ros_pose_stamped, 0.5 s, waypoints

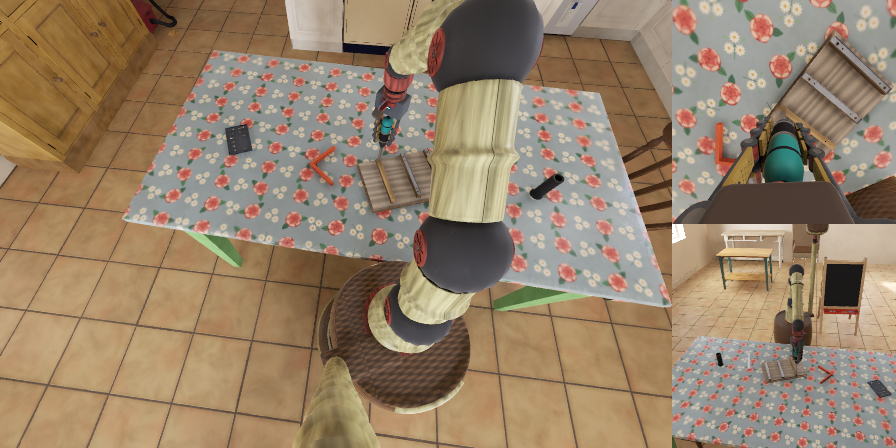R 587 -189 928, 1 -1 -100, -82 -58 0, 34. Base. Camera 34 171 1632, 38 -13 -91, -31 -95 0
pose: {position: {x: 0.5868, y: -0.1886, z: 0.9275}, orientation: {x: 0.888, y: -0.460, z: 0.008, w: 0.003}}
gripper: {position: 0.0336}
base: {forward: 0.0000, left: 0.0000, turn_left: 0.000}

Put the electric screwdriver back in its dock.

pose: {position: {x: 0.5868, y: -0.1886, z: 0.9266}, orientation: {x: 0.909, y: -0.416, z: 0.007, w: 0.003}}
gripper: {position: 0.0000}
base: {forward: -0.0001, left: -0.0002, turn_left: 0.000}
